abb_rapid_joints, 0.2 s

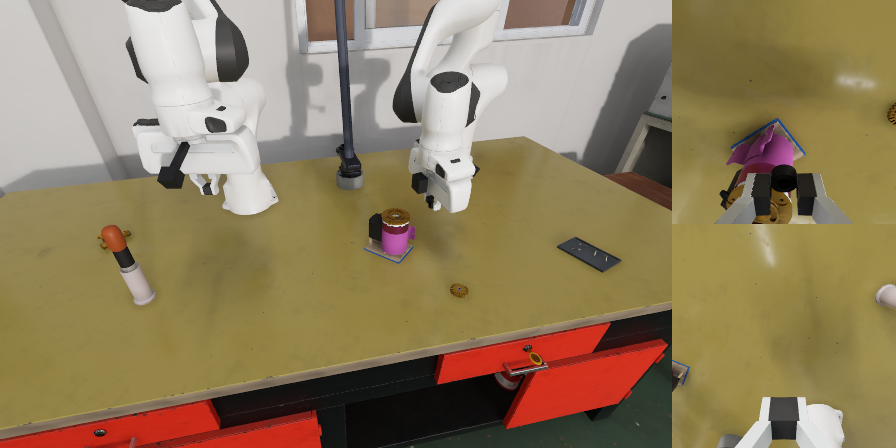R joints -130 24 131 141 -22 57 -148, 501 -367 291, 0 0 -100, -28 -96 0, 0. L joints 6 4 27 144 -2 40 -48, 428 114 153, -9 5 -99, 99 13 -9, 16. Camera 1067 -223 563, -82 12 -56, 18 98 -4
T_ROB_R: MoveAbsJ [-129.6,23.8,130.6,141.2,-21.5,56.6,-148.3], vmax, fine, tool0;
T_ROB_R: g_MoveTo 0.0;
T_ROB_L: MoveAbsJ [6.1,3.5,27.3,143.8,-1.7,39.6,-47.6], vmax, fine, tool0;
T_ROB_L: g_MoveTo 16.4;

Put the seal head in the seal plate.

T_ROB_R: g_MoveTo 0.4;
T_ROB_L: MoveAbsJ [9.1,1.0,29.8,142.2,-0.3,39.1,-40.1], vmax, fine, tool0;
T_ROB_L: g_MoveTo 10.6;
